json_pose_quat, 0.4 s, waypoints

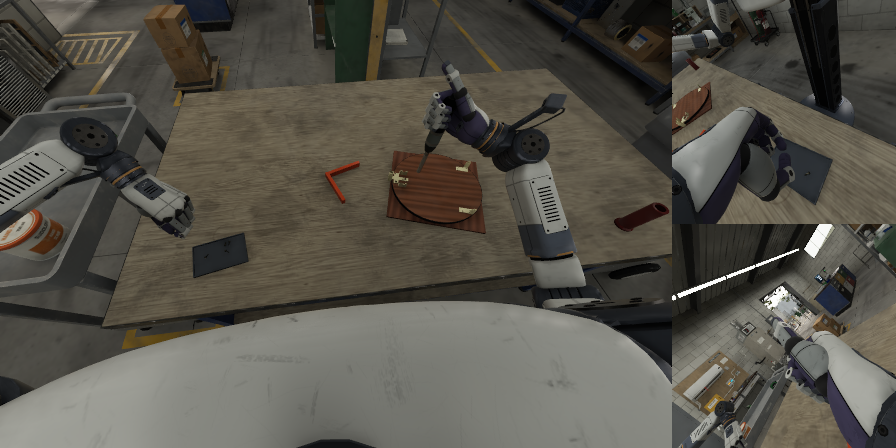R 515 -232 330, -4 100 9, 98 2 17, 0, tips 68 94 80, 21 36 65, 5 32 59, -11 29 56, -27 36 67. L 401 327 140, -21 9 -97, 47 88 -2, 0, tips 18 -37 106, 19 -57 108, 6 -44 74, -10 -40 66, -22 -39 60. Base. Camera 116 -9 608, 49 -6 -87, -13 -99 0
{"right": {"position": [0.515, -0.232, 0.330], "rotation": [0.486, -0.423, -0.526, -0.555], "gripper": 0.000, "thumb": [0.068, 0.094, 0.080], "index": [0.021, 0.036, 0.065], "middle": [0.005, 0.032, 0.059], "ring": [-0.011, 0.029, 0.056], "little": [-0.027, 0.036, 0.067]}, "left": {"position": [0.401, 0.327, 0.140], "rotation": [0.114, -0.243, -0.963, -0.019], "gripper": 0.000, "thumb": [0.018, -0.037, 0.106], "index": [0.019, -0.057, 0.108], "middle": [0.006, -0.044, 0.074], "ring": [-0.010, -0.040, 0.066], "little": [-0.022, -0.039, 0.060]}, "base": [0.000, 0.000, 0.000]}

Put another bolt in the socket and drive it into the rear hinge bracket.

{"right": {"position": [0.515, -0.232, 0.331], "rotation": [0.484, -0.425, -0.528, -0.554], "thumb": [0.064, 0.096, 0.080], "index": [0.022, 0.036, 0.062], "middle": [0.005, 0.036, 0.056], "ring": [-0.011, 0.031, 0.052], "little": [-0.028, 0.037, 0.063]}, "left": {"position": [0.404, 0.324, 0.119], "thumb": [0.018, -0.038, 0.106], "middle": [0.006, -0.043, 0.075], "ring": [-0.010, -0.040, 0.067], "little": [-0.021, -0.039, 0.060]}}
